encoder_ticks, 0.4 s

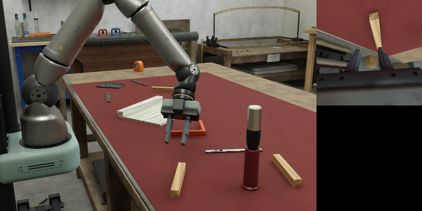R joints 10 30 -11 114 -38 58 -45, 390 -264 99, -41 -50 -77, 78 -63 -1, 38. Torso joints 430. Base. Camera -9 -1198 496, 34 90 -28, 94 -35 -2
2161,2385,1920,3341,1611,2711,1537,38,430,0,0,2048

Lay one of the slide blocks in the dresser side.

2162,2471,1872,3358,1477,2607,1581,38,430,0,0,2048
